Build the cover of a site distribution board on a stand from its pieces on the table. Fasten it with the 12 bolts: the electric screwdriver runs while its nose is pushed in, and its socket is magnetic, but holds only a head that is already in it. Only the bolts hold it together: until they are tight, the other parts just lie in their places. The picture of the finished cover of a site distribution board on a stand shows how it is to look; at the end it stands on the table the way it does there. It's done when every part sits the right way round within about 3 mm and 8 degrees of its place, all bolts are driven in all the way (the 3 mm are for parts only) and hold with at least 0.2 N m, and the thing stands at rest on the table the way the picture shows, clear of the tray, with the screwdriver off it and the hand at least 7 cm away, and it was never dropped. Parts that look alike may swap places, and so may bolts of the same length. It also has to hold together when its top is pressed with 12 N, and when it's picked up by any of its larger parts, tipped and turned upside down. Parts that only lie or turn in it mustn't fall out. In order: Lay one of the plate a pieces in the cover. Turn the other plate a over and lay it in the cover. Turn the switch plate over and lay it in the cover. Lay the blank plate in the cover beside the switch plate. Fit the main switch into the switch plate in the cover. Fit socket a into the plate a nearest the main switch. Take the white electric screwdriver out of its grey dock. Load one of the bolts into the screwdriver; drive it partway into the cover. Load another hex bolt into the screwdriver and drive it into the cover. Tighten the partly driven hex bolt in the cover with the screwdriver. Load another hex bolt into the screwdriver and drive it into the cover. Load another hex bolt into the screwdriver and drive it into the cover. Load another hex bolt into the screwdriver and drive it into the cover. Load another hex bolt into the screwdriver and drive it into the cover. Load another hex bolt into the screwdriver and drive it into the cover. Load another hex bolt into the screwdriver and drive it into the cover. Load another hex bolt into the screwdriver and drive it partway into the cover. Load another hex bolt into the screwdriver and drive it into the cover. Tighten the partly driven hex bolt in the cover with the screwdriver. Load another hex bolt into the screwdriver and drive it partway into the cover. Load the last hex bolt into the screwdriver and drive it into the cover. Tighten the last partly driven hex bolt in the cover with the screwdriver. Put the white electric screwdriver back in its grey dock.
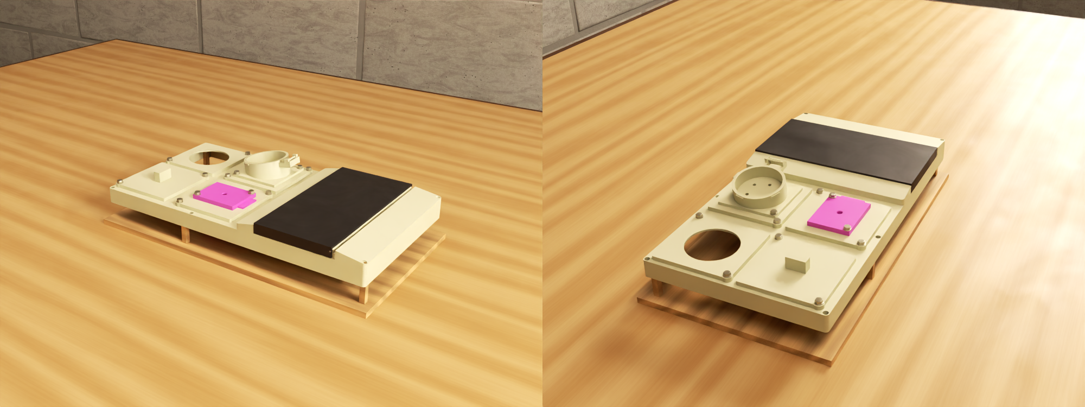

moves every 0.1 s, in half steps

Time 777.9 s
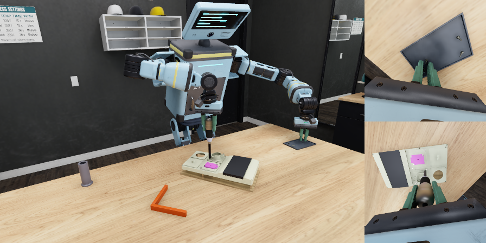C518 R524588472501600500407501536034e448515479 L665633534500600500406500534012e661550605

L500506500
R500508500 L499506501
R500508500 L499506501
hold
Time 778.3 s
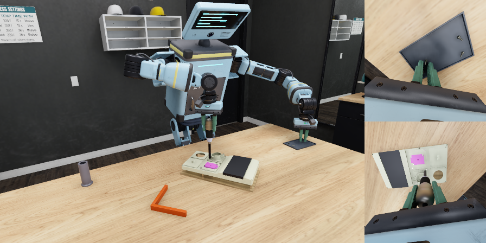C518 R524588472501600500407501536034e449515479 L665634534500600500406500534012e661551605

L500506500
R500508500 L500504500500500500488
L500504500
hold
